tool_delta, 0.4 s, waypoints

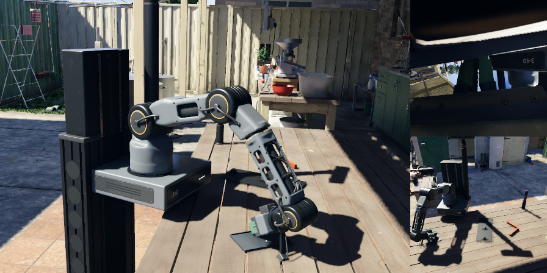R 163 543 1100, -45 54 71, -84 0 -54, 6. Base. Camera 571, 1 25 97, 100 -3 0

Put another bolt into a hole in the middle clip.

R447453487485514464494 B500500500
